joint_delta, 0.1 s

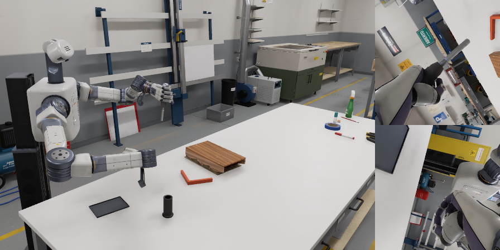R joints 38 70 -44 93 142 -96 -169, 414 -277 164, 23 86 -46, -97 26 0, 0, tips 18 40 105, 19 53 107, 7 44 65, -10 42 58, -21 41 53. L joints 73 28 -59 111 32 -55 -40, 637 -10 389, 98 1 -20, 0 100 6, 0, tips 35 -64 103, 20 -39 66, 5 -37 66, -9 -32 64, -22 -30 63. Torso joints 646. Base. Camera 433 -1636 815, 15 93 -33, 99 -15 3

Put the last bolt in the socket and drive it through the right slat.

R498442549522488570574500t500501500i500499499m500501500r500500499l500500500 L505492500494502495501500t500499500i500494492m499492494r498490492l499489485 T495 B500500500
